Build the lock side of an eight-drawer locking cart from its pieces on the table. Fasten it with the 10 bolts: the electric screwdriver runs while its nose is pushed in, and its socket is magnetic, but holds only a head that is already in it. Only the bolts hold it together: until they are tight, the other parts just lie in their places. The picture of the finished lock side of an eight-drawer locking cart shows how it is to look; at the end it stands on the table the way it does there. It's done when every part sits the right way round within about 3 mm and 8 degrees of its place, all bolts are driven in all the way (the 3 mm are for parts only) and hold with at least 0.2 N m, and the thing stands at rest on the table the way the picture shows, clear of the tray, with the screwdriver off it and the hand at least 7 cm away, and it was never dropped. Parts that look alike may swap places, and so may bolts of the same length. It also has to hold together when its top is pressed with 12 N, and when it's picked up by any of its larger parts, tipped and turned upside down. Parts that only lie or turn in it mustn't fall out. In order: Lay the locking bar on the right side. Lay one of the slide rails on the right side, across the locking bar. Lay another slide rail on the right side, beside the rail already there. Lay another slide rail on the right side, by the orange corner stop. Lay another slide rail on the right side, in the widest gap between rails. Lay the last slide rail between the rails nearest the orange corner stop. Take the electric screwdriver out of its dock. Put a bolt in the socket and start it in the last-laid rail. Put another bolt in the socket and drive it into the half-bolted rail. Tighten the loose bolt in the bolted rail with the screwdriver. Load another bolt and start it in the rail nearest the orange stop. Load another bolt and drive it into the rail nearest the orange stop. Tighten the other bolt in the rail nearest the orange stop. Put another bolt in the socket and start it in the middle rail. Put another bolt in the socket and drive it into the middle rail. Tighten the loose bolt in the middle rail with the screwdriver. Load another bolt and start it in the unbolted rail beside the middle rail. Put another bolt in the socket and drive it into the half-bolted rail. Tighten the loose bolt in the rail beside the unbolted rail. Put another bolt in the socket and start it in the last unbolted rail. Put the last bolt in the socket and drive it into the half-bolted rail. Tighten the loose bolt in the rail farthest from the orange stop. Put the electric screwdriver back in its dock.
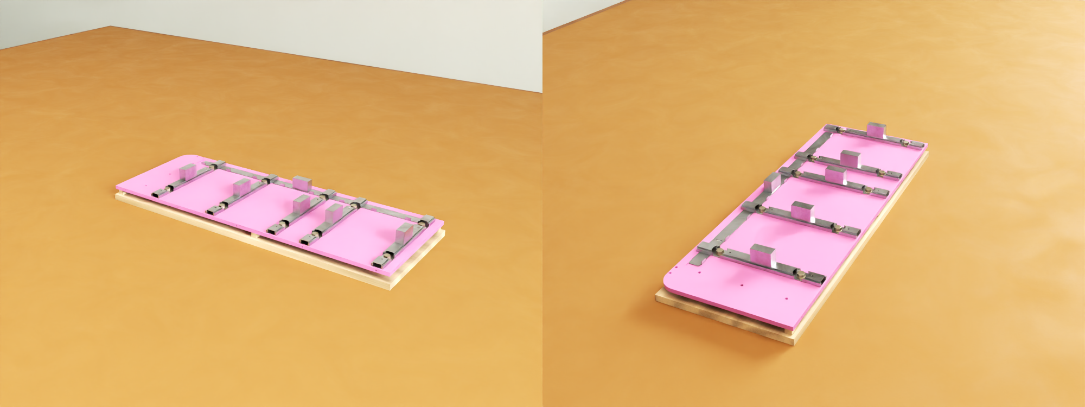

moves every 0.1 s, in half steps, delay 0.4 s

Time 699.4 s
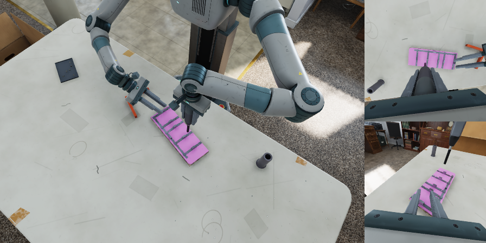C562 R486747397574559467457504410054e404708495 L516709361500600502421499562037e601650351

R552498422531546554500 L565468389
R539500440522538543500 L559472399
R526508462514526531500 L550476418
R514516480 L537480440e512486505
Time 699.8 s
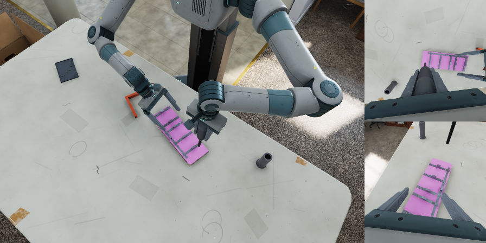C562 R497749382546584471437508423128e418702465 L526705342500600502421499562037e611647354

R507514492503506510500e531500482 L521486465
R502510499 L509490483
hold
L502494499498500501500
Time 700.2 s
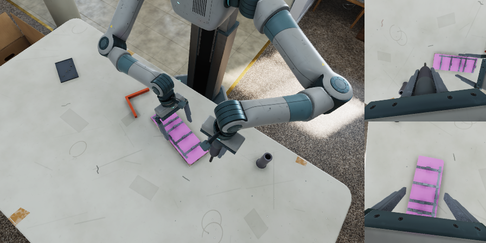C562 R504750372520595476422501438128e432696449 L536701325500600502421499562037e615644355

L501494502
hold
hold
hold
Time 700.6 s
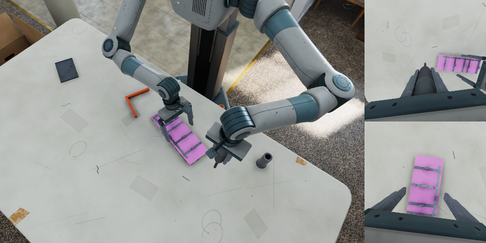C562 R504752371517596477421500439128e434697449 L538701322500600501421500562037e615644355

hold
hold
hold
hold
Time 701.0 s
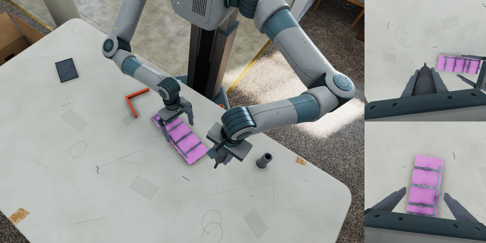C562 R504752372517596477421500439128e434697449 L538701322500600501421499562037e616644356

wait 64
B500503500
B500514500
B500528500
B500539500
B500540500
B500533500
R496496505 B500519500
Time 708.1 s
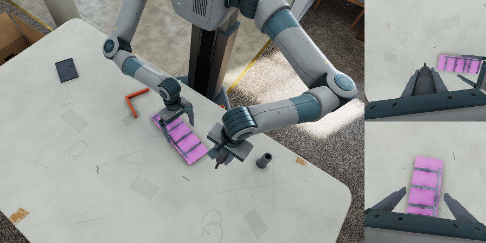C562 R507751369518596476421500439128e438697445 L541700319500600500421500562037e620644352

hold
hold
hold
hold
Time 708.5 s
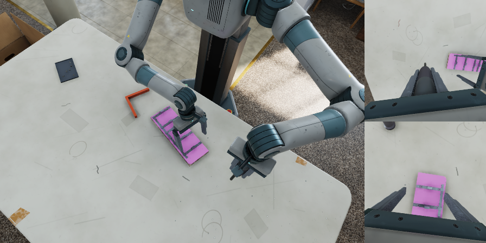C562 R520752359517596477421499439128e449697437 L555702309499600501421498561037e631644344

R508500498500500500500
hold
hold
hold
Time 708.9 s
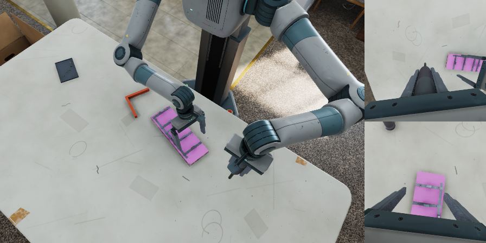C562 R518752361518596477421500439128e448697437 L552700311500600500421500562037e630644344

hold
hold
hold
hold
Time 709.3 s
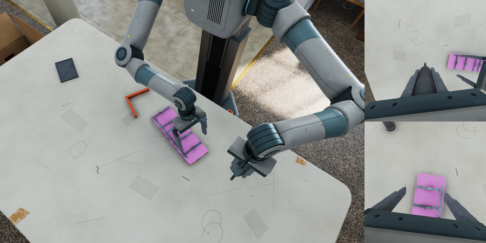C562 R519752360518596477421500439128e449697437 L553701310500600501421499562037e630644344

hold
hold
R499492503
R500476500504500502500
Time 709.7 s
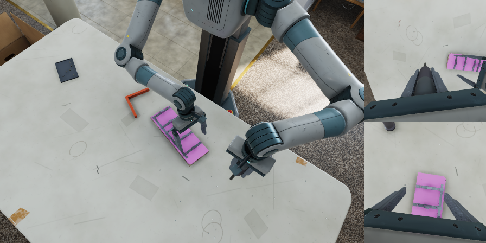C562 R519752360518596477421500439128e449697437 L553701310500600501421499562037e630644344

R499466491512500509500
R500466477526500522500
R502478467538500529460
R503498468535500528460
R502514480526502522460
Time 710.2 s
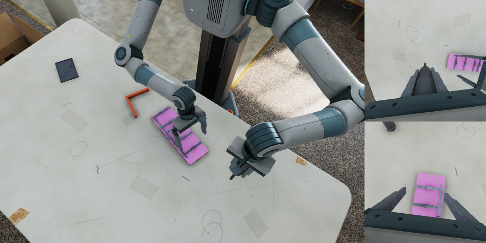C562 R519749359515597480421500439128e449695435 L553701310500600501421499562037e630644344

R499520494513502511460
R497516499505500504460
R497508502501500502479
hold
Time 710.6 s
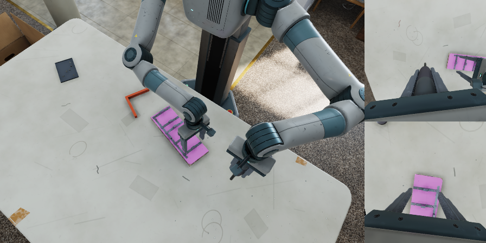C562 R519749354501600498420500439055e464684423 L553701310500600501421499562037e630644344

hold
hold
hold
hold
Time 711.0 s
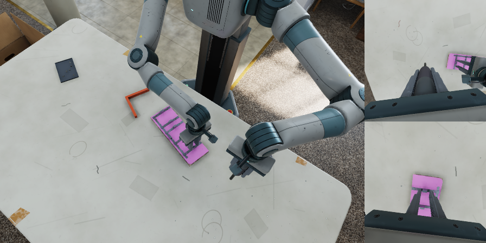C562 R519751354500600500420500440026e467684422 L553701310500600501421499562037e630644344

hold
hold
hold
hold
hold
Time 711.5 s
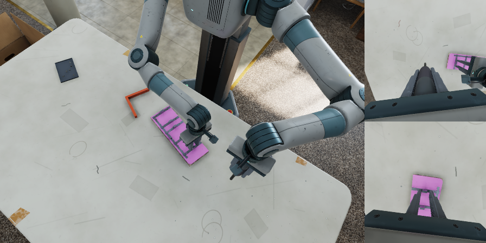C562 R519751354500600500420500440026e467684422 L553701310500600501421499562037e630644344

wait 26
R500502504
R502504503
R502510503
R502514503
R500522504
R500524504
R499522503
R499514503
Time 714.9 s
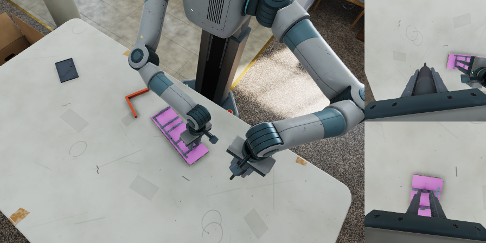C562 R519753354500600500420500440026e467684422 L553701310500600501421499562037e630644344

R499506503498500501500
hold
hold
hold
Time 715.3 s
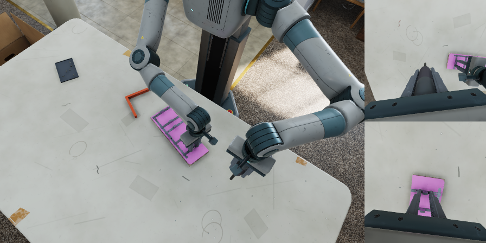C562 R519756354500600500420500440026e468686423 L553701310500600501421499562037e630644344

R500498504499500498473
hold
hold
R499498503500500500500
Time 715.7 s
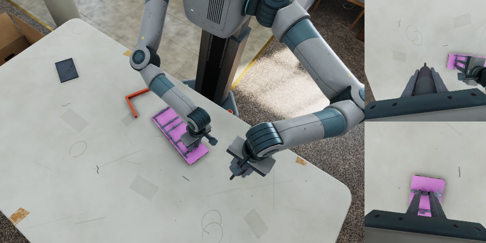C562 R519757354499600499420499440026e468686423 L553701310500600501421499562037e630644344

hold
hold
hold
hold
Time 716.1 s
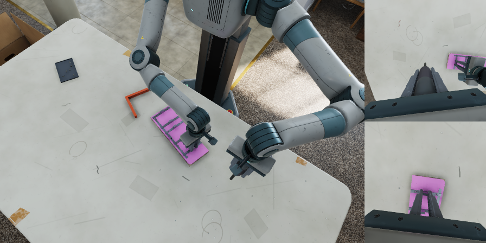C562 R519757354500600499420499440016e468686423 L553701310500600501421499562037e630644344

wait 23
R499500503
hold
hold
hold
hold
hold
hold
hold
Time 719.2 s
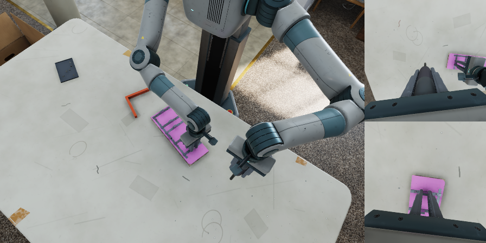C562 R519757354500600499420499440016e468686423 L553701310500600501421499562037e630644344

hold
R499498503
hold
R498498501
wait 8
R502498503
hold
hold
R500500504
R500500504
hold
R500500504
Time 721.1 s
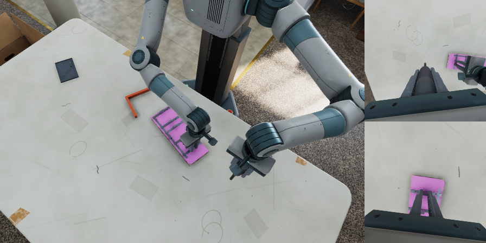C562 R519757354500600499420499439016e468686423 L553701310500600501421499562037e630644344

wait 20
R500500504500500500514
R500498504500500500509
hold
hold
hold
hold
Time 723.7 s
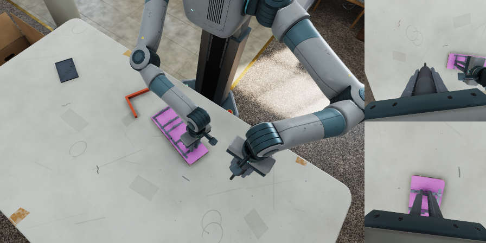C562 R519757354500600499420499439025e468686423 L553701310500600501421499562037e630644344

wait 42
R500492504
R500484504
R499464503
R498442504
R490436515
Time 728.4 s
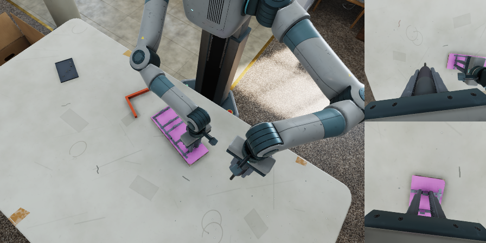C562 R519757354500600499420499439025e468686423 L553701310500600501421499562037e630644344

R478446534500500500504e461494509
R461464557
R447478572500500500497
R448496569
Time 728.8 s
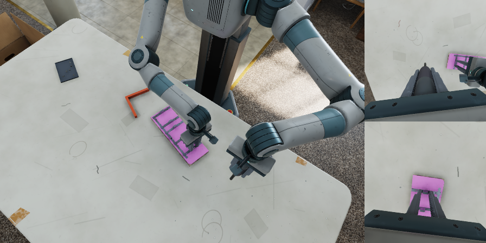C562 R519751354500600499420499439025e466683422 L553701310500600501421499562037e630644344

R457516557
R474528536
R488532519
R496522509
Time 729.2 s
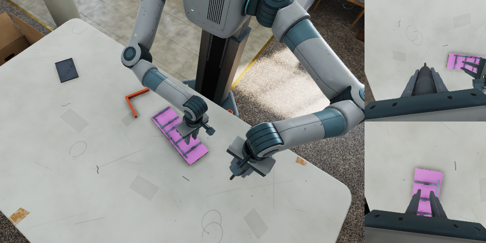C562 R512745363500600498420499440027e454685427 L553701310500600501421499562037e630644344

R499512505
hold
hold
hold
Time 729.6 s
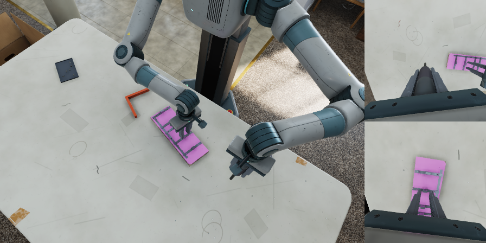C562 R509750367500600499420499439027e451688430 L553701310500600501421499562037e630644344

R499498503
hold
hold
hold
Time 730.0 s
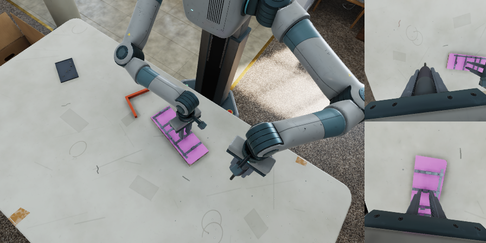C562 R509751368500600499420499439027e451689431 L553701310500600501421499562037e630644344

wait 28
R499500503
R499502503
R499506503
R500512504
R500516504
R500522504
R499522505
R499518505
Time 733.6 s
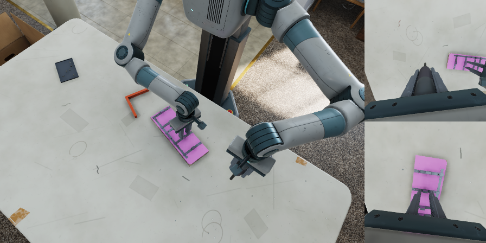C562 R509752368500600499420499440027e451689431 L553701310500600501421499562037e630644344

R499512505
hold
hold
hold
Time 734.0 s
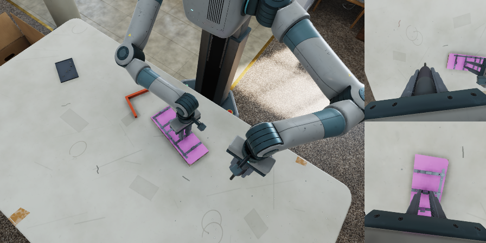C562 R509756368500600499420499439027e451691432 L553701310500600501421499562037e630644344

R499498503500500500473
hold
hold
hold
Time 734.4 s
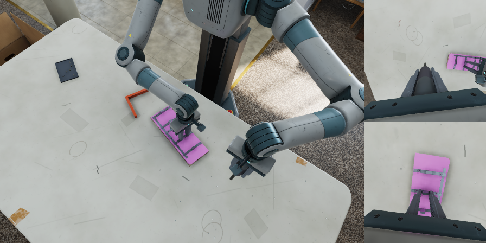C562 R509757368500600499420499439027e451691432 L553701310500600501421499562037e630644344

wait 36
R499498503
R498500501
hold
hold
hold
hold
hold
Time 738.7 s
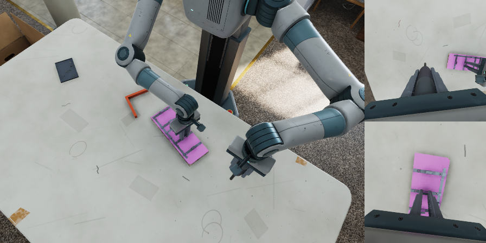C562 R509757368500600499420499439016e452691432 L553701310500600501421499562037e630644344

hold
hold
hold
R499498503
hold
hold
R499500503
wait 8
R499498503
R498500504
hold
hold
hold
R500502504
hold
hold
hold
hold
hold
hold
hold
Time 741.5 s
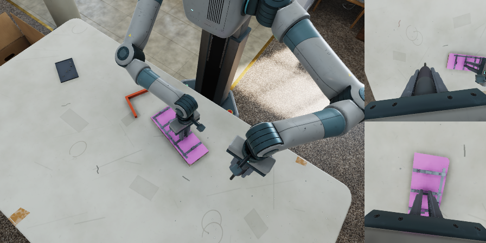C562 R508757368500600499420499439016e451691432 L553701310500600501421499562037e630644344

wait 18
R499500503500500500515
R499500503500500500509
R499498503
hold
hold
hold
hold
